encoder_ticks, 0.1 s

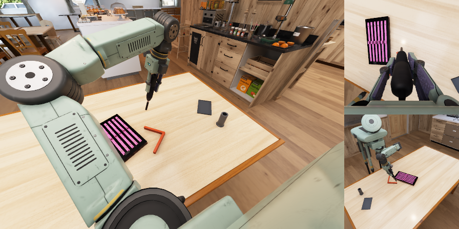R joints -25 120 81 92 74 109 -87, 702 -157 253, 16 28 -95, 35 -91 -21, 31. Torso joints 579. Base. Head -26 45. Camera 229 -36 550, 63 -31 -71, -44 -90 0
1762,3417,2968,3090,2887,3289,1057,31,579,0,0,2048,1751,2561

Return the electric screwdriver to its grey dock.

1815,3420,2952,3068,2861,3307,1013,1,578,0,0,2048,1752,2561
